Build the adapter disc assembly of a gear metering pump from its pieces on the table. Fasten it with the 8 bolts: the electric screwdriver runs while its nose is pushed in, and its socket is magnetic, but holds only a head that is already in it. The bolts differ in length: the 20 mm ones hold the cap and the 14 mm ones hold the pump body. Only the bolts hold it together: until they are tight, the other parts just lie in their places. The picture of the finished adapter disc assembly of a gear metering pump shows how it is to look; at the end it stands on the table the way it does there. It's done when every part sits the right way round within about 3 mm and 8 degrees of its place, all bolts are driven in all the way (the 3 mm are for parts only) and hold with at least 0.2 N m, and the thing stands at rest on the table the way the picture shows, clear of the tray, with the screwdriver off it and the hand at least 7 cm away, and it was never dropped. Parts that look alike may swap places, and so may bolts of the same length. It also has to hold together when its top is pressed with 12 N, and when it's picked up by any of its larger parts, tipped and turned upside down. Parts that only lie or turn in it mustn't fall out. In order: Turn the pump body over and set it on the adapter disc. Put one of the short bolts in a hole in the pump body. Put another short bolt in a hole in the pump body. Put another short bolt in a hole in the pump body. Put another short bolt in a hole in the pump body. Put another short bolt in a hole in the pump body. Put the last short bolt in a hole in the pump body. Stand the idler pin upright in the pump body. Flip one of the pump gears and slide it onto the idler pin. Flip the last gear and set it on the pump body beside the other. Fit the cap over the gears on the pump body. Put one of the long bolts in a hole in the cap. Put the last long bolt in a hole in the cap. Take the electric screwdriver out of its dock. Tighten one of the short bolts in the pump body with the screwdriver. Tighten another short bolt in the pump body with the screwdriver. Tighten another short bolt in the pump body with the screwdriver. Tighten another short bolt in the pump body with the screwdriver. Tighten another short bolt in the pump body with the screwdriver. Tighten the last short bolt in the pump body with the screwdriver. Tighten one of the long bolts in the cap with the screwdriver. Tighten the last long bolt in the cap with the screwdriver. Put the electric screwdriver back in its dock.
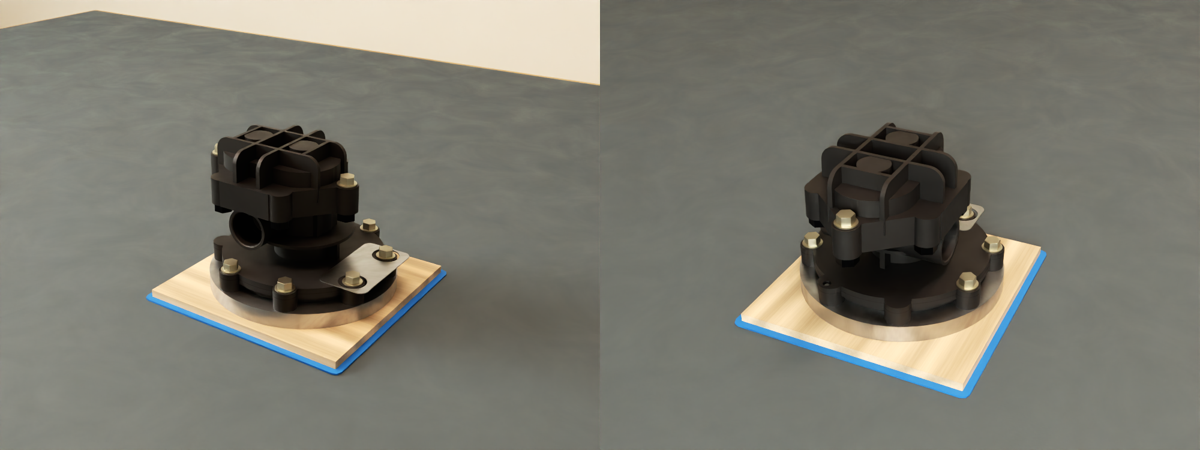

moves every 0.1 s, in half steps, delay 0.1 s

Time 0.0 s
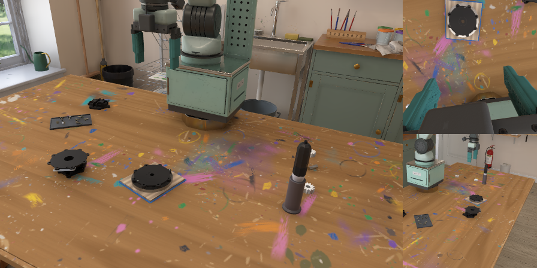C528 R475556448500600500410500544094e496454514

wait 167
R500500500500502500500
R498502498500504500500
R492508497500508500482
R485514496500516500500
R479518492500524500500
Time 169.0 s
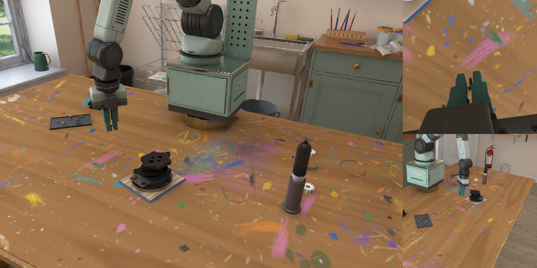C528 R439610462496600508410499457011e470479482

R573482430517500508500
R575482429519498508500
R571486434519498508500
R568492438517500508500
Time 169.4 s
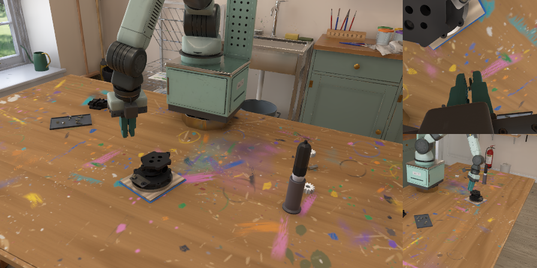C528 R455607447489597521410499456011e491483471

R566504438519500510500
R561518437521500510500
R552534438523500512500
R542544439523498512500e540608447
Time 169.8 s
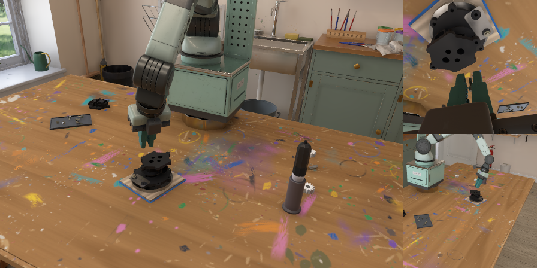C528 R469607433482592535410499456011e504493462

R532548446523498510500
R525550457519500508500
R517550472515500506500
R508542485509500505500
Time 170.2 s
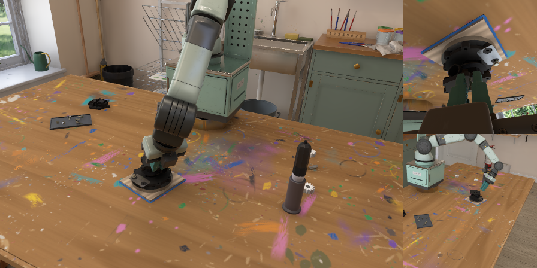C528 R477617421475583551410500456011e510517452

R502532496
R498524502502500502500
R496516502500500500500
R498510500
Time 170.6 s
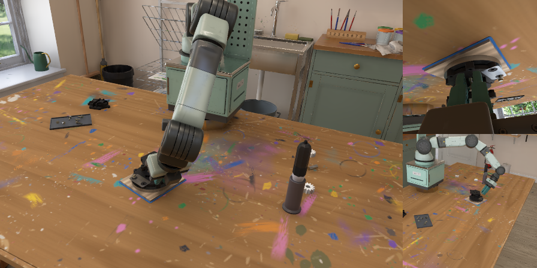C528 R478625420473579554410499456011e510528450

hold
R500500500
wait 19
R500502500
R500504500
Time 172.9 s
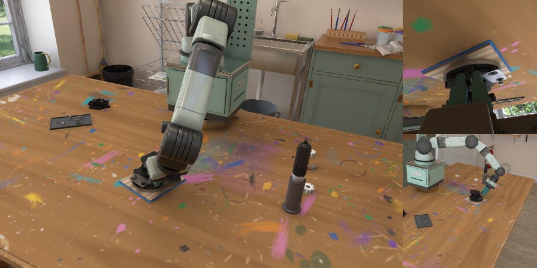C528 R478626420473580554410500456011e510528450

R500506500
R498506500
R498506500
R500504500
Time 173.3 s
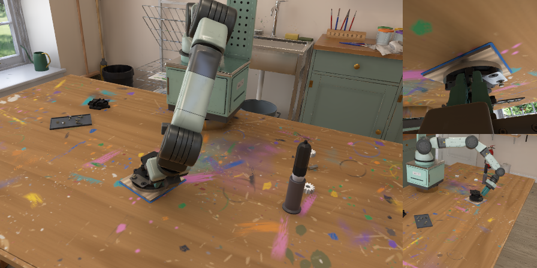C528 R478627420473580554410500456011e510529450

R502504498
hold
hold
hold
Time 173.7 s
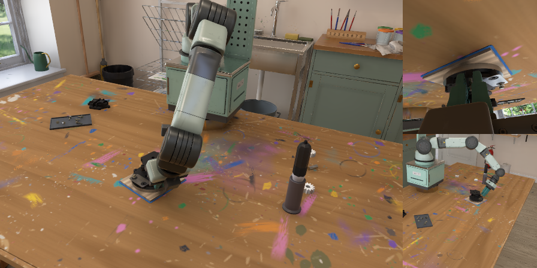C528 R478628420473580554410500456011e510530450

R502500500
R502500502
R500500504
R498500504
hold
R498500500
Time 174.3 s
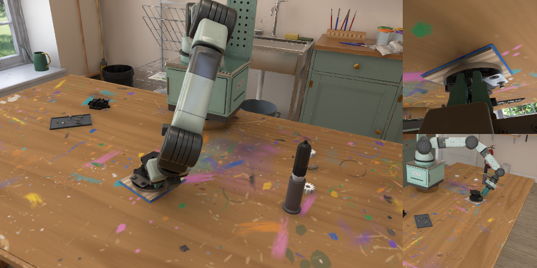C528 R478628420473580554410499455011e510530450

R498500498
R500500496
hold
R502502500
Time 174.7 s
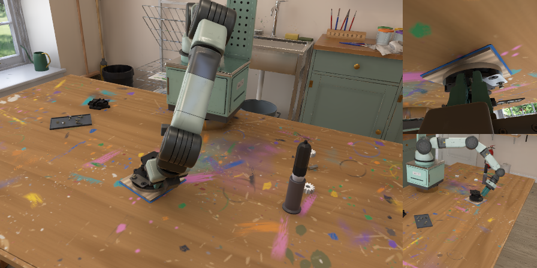C528 R478628420473580554410500456011e510530450

hold
R500504500
R500506498
R500508500
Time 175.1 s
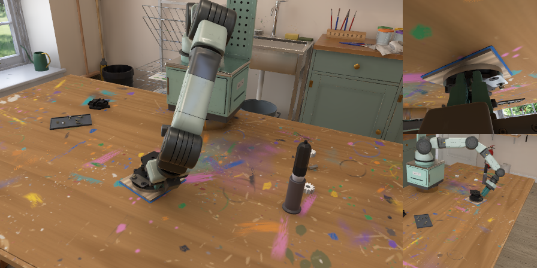C528 R478628420473580554410500456011e510530450

R500506500
R500504500
hold
hold
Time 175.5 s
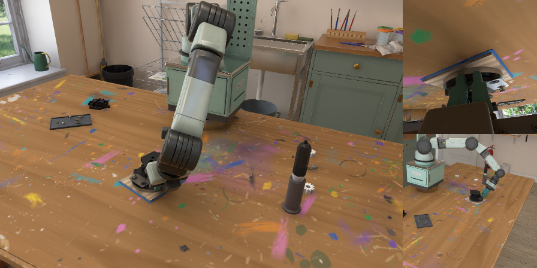C528 R478629420473580554410500456011e509532450

hold
R500500500500500500514
R500500500500500500505
hold
hold
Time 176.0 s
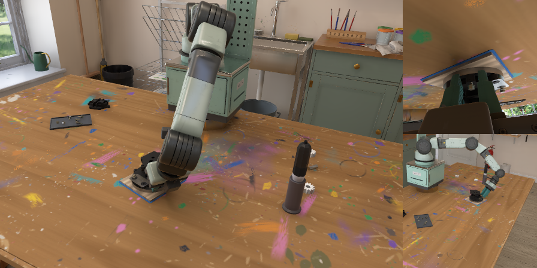C528 R478629420473580554410500456024e509532450

hold
hold
hold
hold
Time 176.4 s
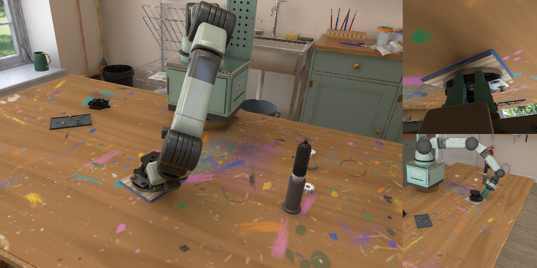C528 R478629420473580554410500456016e509532450

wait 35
R500498500
R500494498
R502488496
R501476492
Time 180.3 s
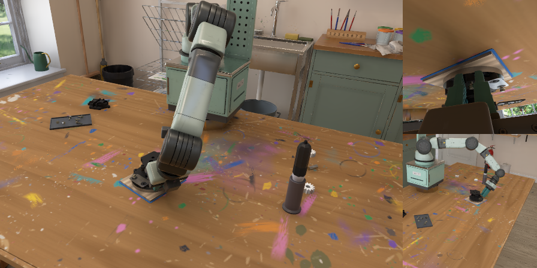C528 R478629419473580554410500456016e509531450

R501460490498500500505
R495444494494502499500
R488434501490502497500
R475428511488504497500
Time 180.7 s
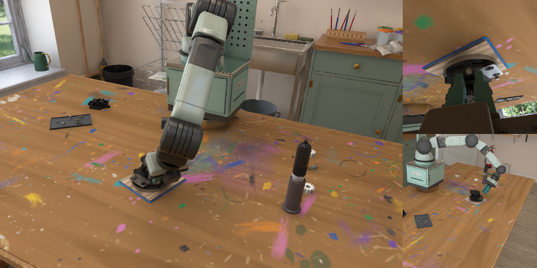C528 R478621418473581552410499456020e509524451

R462434522486504498500
R451448532484504498500
R438462541483504496500e475426531
R431482548485504496500
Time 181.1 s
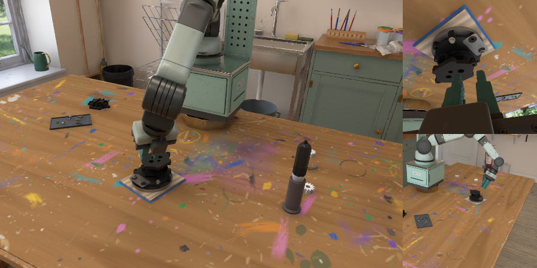C528 R470606422476587543409496459021e506505457

R425494554486504498500
R422500563486506498500
R421502565485506496500
R421502565485504496500
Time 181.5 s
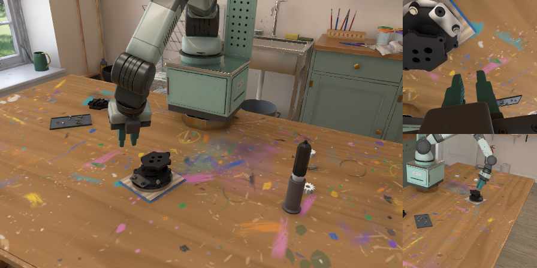C528 R454604434480592534407494463021e498493463

R421504567485504496500
R427504568487504495500
R431502570488504497500
R431502572486504498500
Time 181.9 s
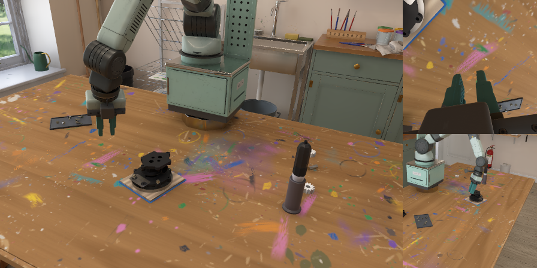C528 R437605449485596525406494466021e484486470

R436502573485504496500
R434500578485504496500
R434500578485504496500
R442502577487504495500
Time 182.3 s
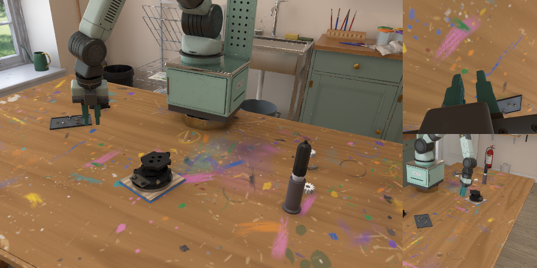C528 R421605465488598514405493470021e468481482

R442500581487506495500
R444500581485506494500e436490579
R446500580485504494500
R449500582485504496500
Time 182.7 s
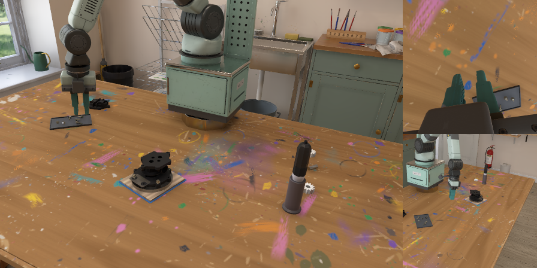C528 R408606483493600504403494475021e453478498

R449502584485504496500
R451506582487504493500
R452514580487506493500
R456526579485506496500
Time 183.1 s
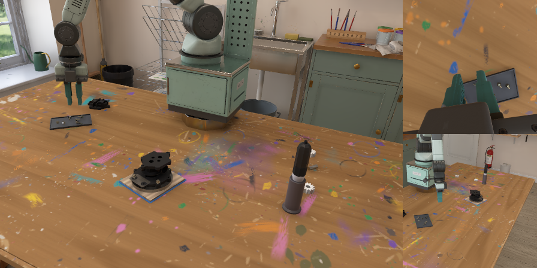C528 R397606501497600494403496478021e441479519

R454540579485504496500
R452550576487504493500
R455552565489504495500
R458554559490504497500
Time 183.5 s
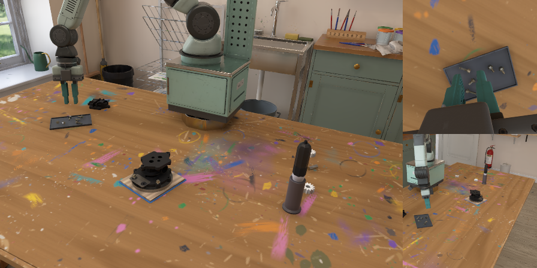C528 R387614518501599483402498482021e430488539

R469548544492504497500
R478538535494502497500
R486528520496500498500
R495518509
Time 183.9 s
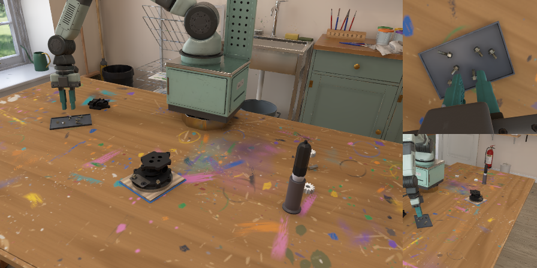C528 R379625528504597477401500484021e423500551

R500508502
hold
hold
hold
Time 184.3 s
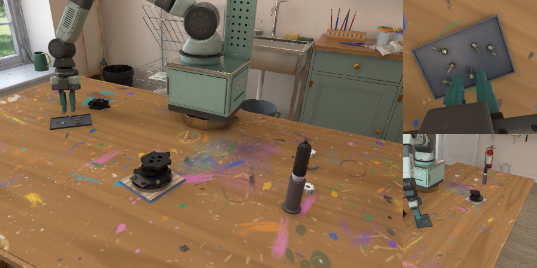C528 R379627530504597476401500484021e422503552

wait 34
R500502498496502498500
R500502496490502499496
R501504494482502498500
R501506494475502497500
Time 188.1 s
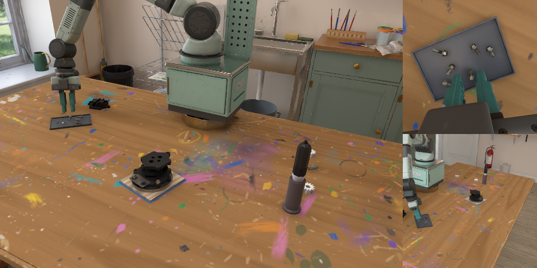C528 R379627529504596471401500485021e422504554

R499506494471502495500
R499506492469502495500
R499512494475502497500
R500516496484502498500
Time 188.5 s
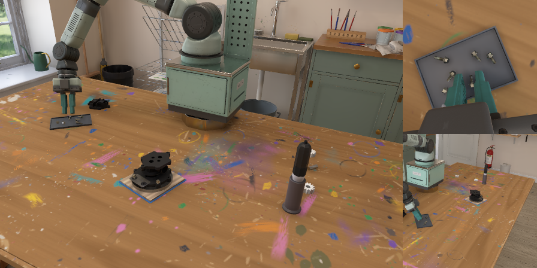C528 R379629528506589454401500487017e422511568

R500516498492502499500
R500516500
R500512500
hold
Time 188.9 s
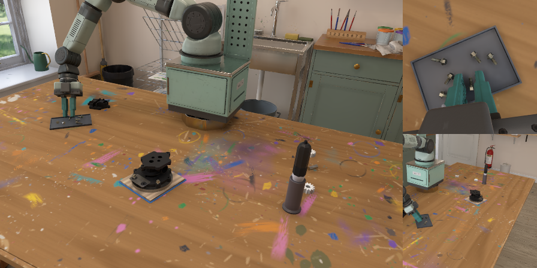C528 R379633527507585447401500488017e422517573

R500502500
R500500500500500500483
hold
hold
hold
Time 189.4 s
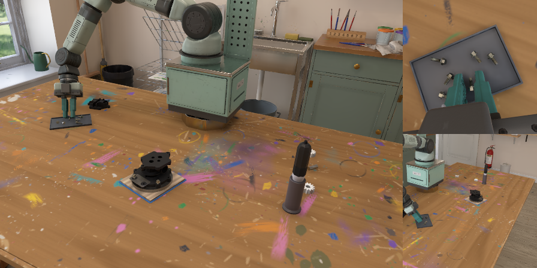C528 R379633527507585447401500488011e422518573

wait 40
R500498500
R502494498
R503486494502498502500
R506476485504498504500
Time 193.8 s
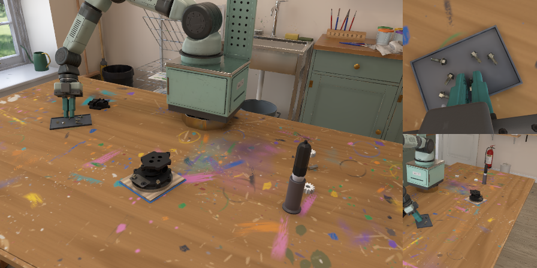C528 R379632527507585447401500488011e422517573

R513466470509494507500
R519456454515492510500
R525452439520488514500
R529452430524486515500
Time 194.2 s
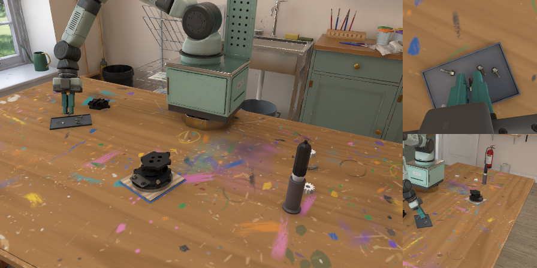C528 R382625521504588454401496484011e423507566

R532456428526486515500
R536460426524484515500
R543464419520482516500
R550472420518484514500
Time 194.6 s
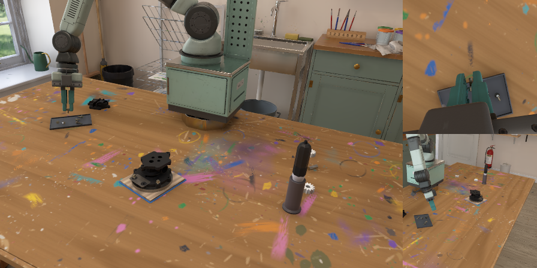C528 R389615505497595470405488471011e428490544

R556478419515484512500
R556486423513482513500
R562490423511482511500
R566490424511482511500
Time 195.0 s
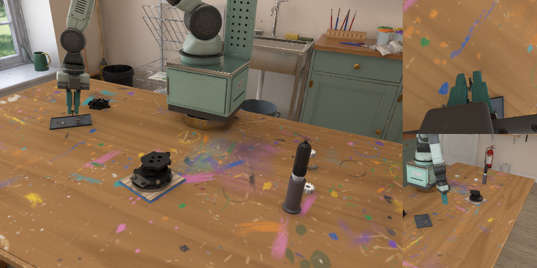C528 R400610487490598481411482457011e438481521

R567488428511484511500
R573486428511482511500
R571486434511482511500
R575486433511482511500
